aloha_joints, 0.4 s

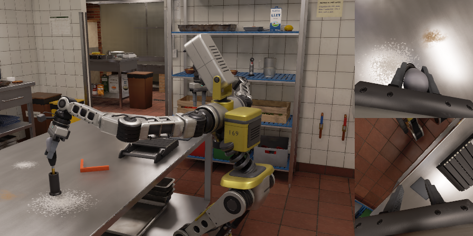R joints 111 65 -77 118 -66 113 -101, 333 -267 237, 0 0 -100, 34 94 0, 50. L joints 104 73 -90 67 -113 90 -123, 464 632 172, 17 39 -91, 91 -41 0, 34. Torso joints 274. Base. Camera -744 1434 653, 57 -79 -24, -81 -59 -1
[1.814, 1.272, -1.572, 1.167, -1.972, 1.576, -2.155, 0.31, 1.942, 1.126, -1.345, 2.055, -1.144, 1.976, -1.759, 0.46, 0.274, 0.000, 0.000, 0.000]

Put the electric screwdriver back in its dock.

[1.747, 1.301, -1.586, 1.207, -1.959, 1.507, -2.113, 0.22, 1.941, 1.127, -1.345, 2.056, -1.144, 1.976, -1.760, 0.46, 0.274, 0.000, 0.000, 0.000]
